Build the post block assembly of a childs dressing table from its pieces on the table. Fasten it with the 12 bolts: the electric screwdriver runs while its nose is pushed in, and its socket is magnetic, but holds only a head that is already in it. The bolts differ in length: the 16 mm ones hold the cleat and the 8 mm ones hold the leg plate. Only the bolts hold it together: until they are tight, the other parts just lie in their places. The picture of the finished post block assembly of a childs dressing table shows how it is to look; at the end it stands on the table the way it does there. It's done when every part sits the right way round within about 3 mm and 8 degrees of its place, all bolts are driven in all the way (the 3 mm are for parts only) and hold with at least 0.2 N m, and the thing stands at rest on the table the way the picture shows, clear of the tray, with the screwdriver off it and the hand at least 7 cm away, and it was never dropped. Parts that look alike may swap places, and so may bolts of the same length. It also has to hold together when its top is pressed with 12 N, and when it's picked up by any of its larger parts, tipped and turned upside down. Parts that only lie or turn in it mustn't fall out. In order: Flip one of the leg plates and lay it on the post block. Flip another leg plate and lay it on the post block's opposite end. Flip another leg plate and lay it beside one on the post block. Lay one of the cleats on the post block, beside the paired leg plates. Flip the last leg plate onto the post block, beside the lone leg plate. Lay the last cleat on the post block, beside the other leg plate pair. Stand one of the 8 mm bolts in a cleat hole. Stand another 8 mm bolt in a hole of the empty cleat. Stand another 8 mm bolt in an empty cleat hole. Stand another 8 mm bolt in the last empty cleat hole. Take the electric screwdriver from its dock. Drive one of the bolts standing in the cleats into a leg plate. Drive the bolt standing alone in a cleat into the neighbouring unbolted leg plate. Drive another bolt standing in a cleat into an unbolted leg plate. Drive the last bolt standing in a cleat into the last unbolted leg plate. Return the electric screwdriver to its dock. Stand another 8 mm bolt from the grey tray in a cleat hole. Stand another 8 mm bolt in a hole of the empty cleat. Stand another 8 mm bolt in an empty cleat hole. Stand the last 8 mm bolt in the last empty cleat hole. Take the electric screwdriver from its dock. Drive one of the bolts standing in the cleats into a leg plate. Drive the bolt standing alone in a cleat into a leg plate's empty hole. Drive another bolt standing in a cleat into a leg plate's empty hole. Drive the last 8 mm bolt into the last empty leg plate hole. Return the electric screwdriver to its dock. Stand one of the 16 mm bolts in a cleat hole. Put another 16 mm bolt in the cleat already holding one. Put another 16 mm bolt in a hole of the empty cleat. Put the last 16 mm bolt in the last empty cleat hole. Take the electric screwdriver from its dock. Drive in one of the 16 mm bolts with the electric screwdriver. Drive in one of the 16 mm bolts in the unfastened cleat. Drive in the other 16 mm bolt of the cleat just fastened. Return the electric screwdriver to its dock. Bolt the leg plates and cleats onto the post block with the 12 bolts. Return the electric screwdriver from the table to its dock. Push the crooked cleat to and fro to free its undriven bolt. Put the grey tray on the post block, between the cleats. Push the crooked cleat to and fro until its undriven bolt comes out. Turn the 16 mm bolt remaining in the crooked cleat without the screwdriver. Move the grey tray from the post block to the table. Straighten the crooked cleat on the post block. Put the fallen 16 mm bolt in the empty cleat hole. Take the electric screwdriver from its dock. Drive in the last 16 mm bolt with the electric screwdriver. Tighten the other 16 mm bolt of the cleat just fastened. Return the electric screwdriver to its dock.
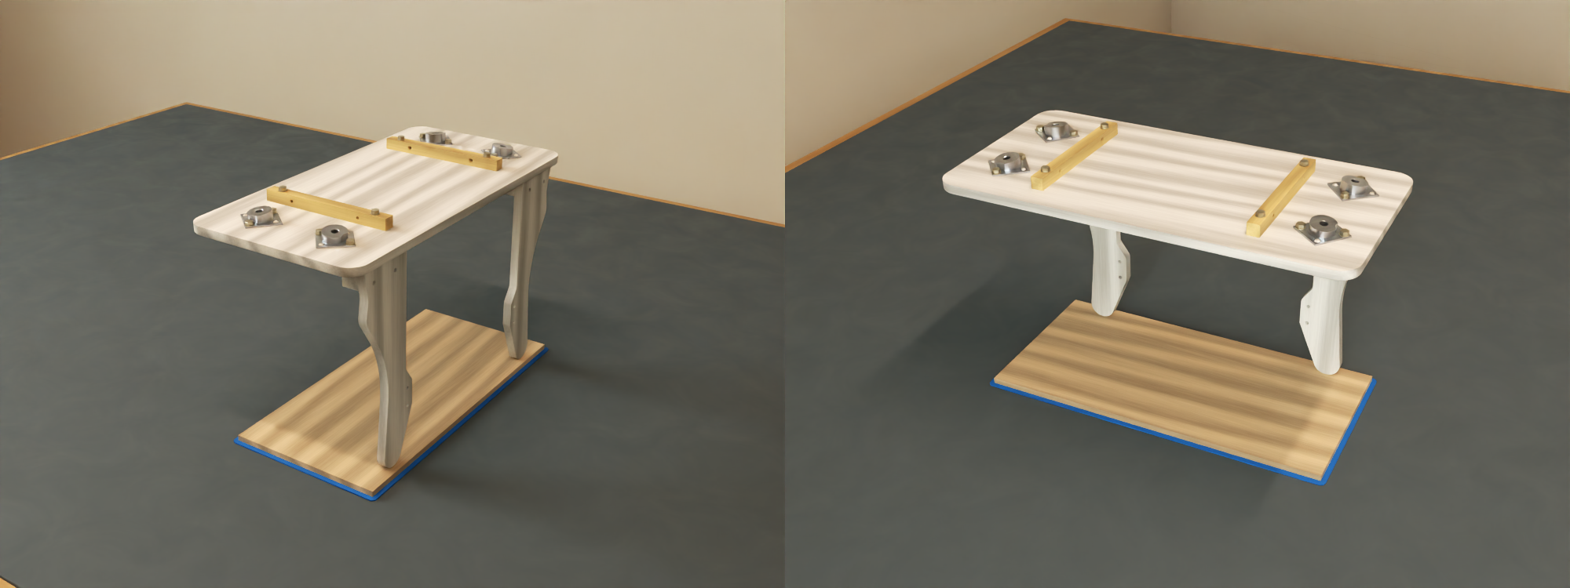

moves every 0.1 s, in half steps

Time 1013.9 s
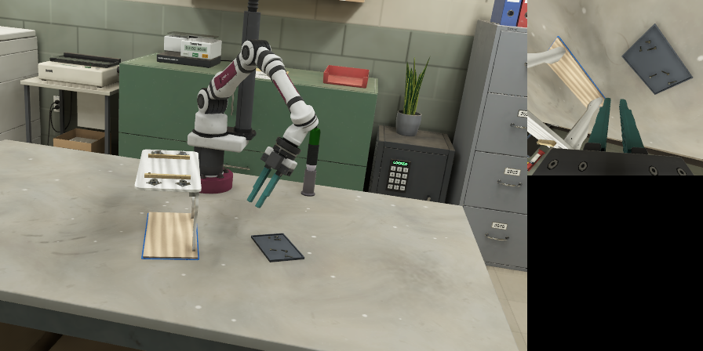C519 R505636597458590485580529448016

R520524513492534486500
R520522513492534486500
R521522512492534486500
R521522515493534488500
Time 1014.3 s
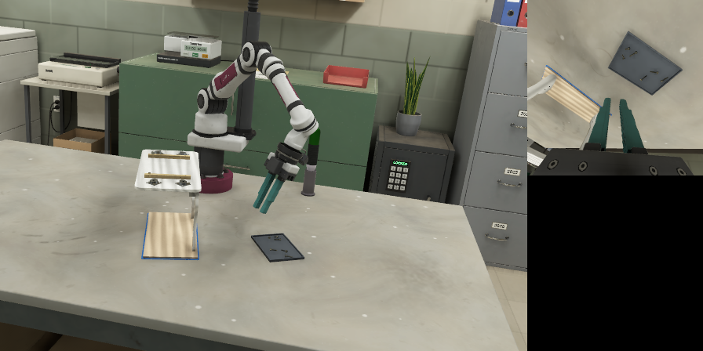C519 R509640599463592489569519430016

R521520515493534488500
R521520515493534488500
R520520513493536488500
R520520513494536489500
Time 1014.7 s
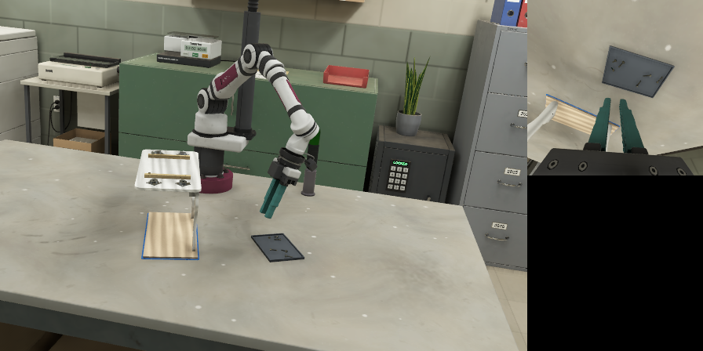C519 R514645603470595493547509412016

R521520512494536489500
R521518512496534488500
R520518510496534488500
R520518510496536491500
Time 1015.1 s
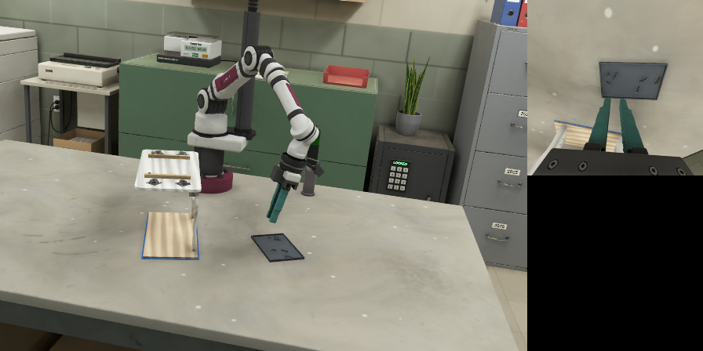C519 R518649605476597497524503403016

R523518511497536492500
R523516511498536491500
R519516508497536490500
R518518507497534492500
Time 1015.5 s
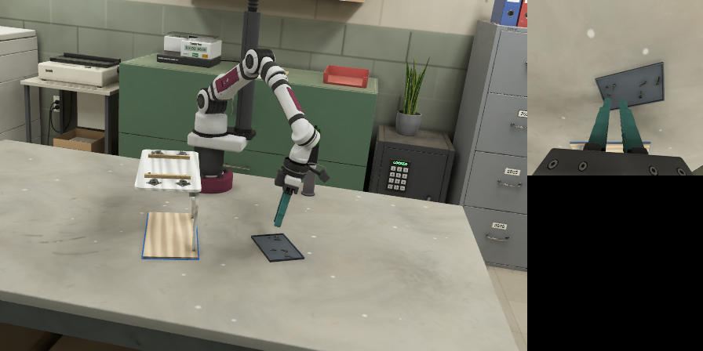C519 R522652607481598500501500400016

R516520508498530494500
R513522508498522494500
R509522506499516496500
R506520501500508497500
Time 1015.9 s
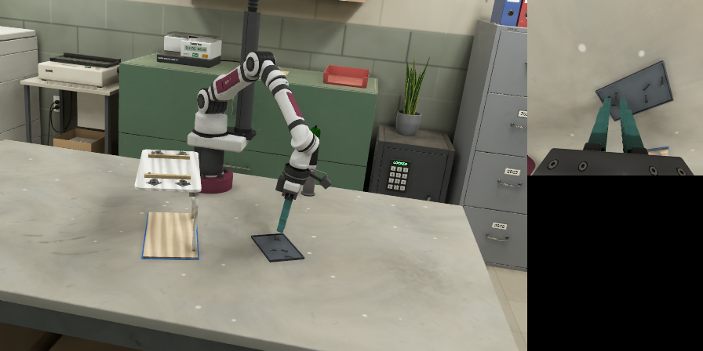C519 R525657609485599502480499402016

R503516500
hold
hold
hold
hold
